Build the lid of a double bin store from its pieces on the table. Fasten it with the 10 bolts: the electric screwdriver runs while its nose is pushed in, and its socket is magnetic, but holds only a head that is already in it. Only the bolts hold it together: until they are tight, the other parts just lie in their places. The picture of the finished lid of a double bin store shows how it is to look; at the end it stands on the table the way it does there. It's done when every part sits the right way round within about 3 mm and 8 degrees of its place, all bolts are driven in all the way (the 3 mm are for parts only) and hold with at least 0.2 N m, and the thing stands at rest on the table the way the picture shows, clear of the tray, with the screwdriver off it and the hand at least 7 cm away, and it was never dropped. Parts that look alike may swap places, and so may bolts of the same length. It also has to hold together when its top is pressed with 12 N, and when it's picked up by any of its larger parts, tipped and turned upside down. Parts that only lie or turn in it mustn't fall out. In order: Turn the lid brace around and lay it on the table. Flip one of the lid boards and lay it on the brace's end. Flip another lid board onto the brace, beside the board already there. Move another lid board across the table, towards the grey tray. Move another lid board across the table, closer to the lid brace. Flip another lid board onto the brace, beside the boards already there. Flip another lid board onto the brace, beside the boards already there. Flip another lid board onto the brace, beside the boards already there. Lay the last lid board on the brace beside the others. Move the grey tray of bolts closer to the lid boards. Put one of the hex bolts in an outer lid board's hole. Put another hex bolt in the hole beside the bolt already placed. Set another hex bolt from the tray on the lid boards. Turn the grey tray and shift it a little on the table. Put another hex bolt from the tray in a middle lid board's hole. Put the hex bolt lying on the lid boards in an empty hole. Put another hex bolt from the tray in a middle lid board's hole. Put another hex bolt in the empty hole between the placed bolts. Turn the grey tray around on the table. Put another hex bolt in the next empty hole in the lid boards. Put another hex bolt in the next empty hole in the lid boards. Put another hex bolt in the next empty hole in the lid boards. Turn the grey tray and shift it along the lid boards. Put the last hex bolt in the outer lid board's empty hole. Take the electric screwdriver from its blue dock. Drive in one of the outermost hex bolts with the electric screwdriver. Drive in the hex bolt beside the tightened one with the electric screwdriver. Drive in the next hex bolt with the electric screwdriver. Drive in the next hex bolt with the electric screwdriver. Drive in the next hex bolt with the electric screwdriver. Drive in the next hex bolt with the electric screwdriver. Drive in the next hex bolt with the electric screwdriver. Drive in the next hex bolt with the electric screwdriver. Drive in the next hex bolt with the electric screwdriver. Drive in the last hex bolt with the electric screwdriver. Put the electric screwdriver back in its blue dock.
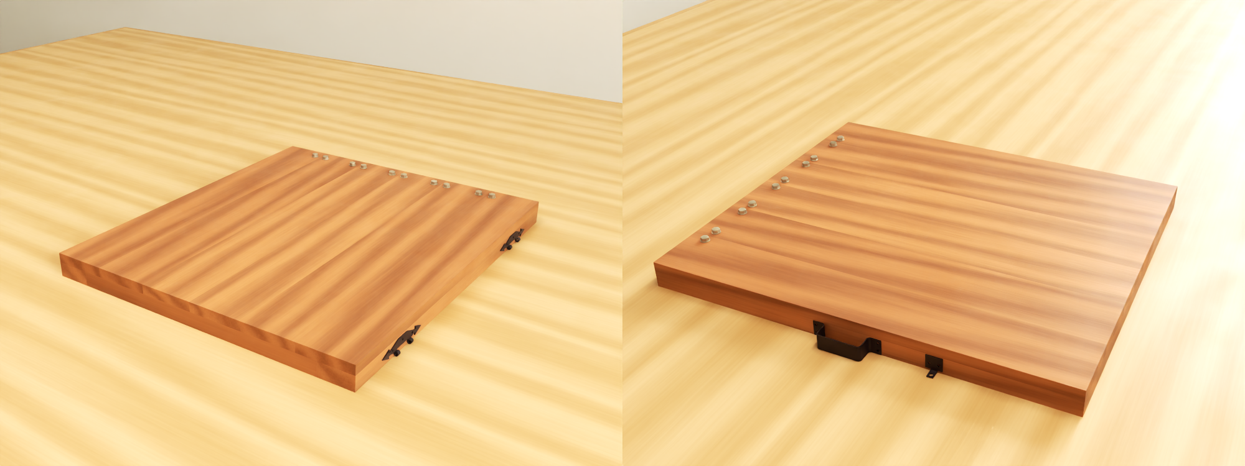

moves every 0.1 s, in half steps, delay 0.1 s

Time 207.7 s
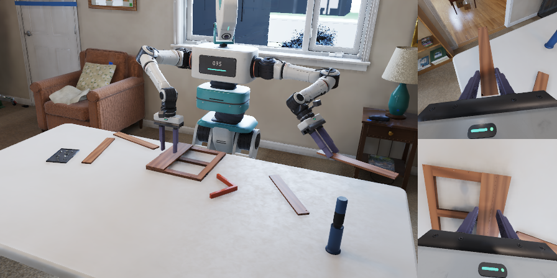C522 R461676649500600500408500539053e428578709 L634652600556567451433500425044e646593688

E419518
E453510
hold
hold
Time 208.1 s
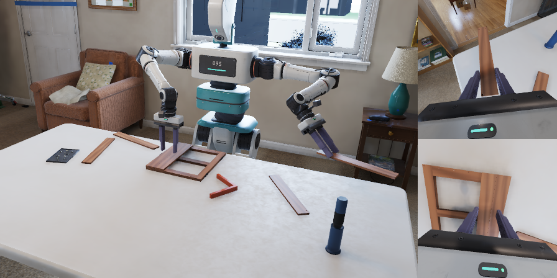C522 R461676649500600500408500539053e428578709 L634652600556567451433500425044e646593688

hold
hold
hold
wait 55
R500498500500502496513 L492498501
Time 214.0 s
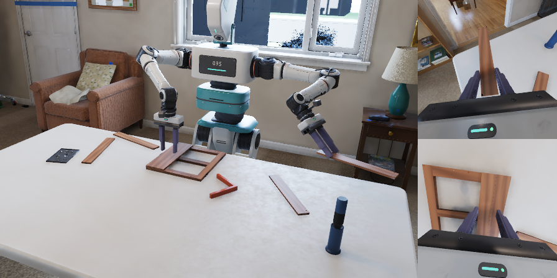C522 R461676649500600500408500539053e428578709 L634652600556567451433500425044e646593688

R502494499502504488500 L477494503501500502500
R506488500505508476500 L453488506501500508500
R511480500507514460500 L425484511503500512500
R513476501508520451500 L407482516503502512500
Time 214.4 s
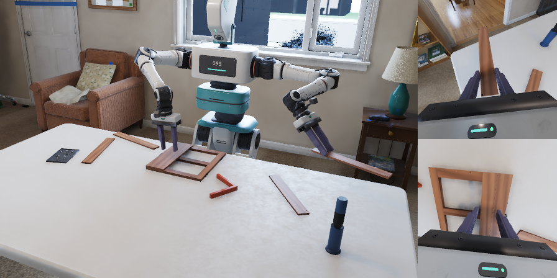C522 R462674649514599503411511544063e425580711 L626650601553570451434498425044e645594686

R514472498508520447500 L404482518503500512500
R516470498508518447500 L406482519503500514500
R514468497510520446500 L404482518503502514500
R512466497510520446500 L402484521504502516500
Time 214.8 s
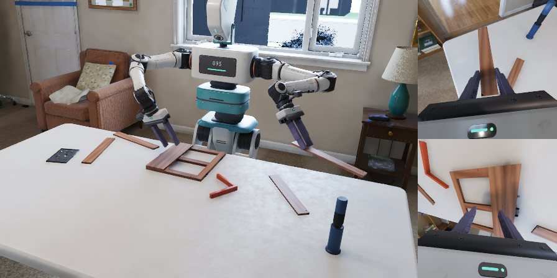C522 R465666648556583504433543560066e415592718 L602646605544577453433493426044e637595676

R509464496509518449500 L403484522505500517500e463496461
R511462495508520447500 L403484527504500520500
R513460495510522444500 L403486533505502522500
R508460494511520443500 L401488538505502524500
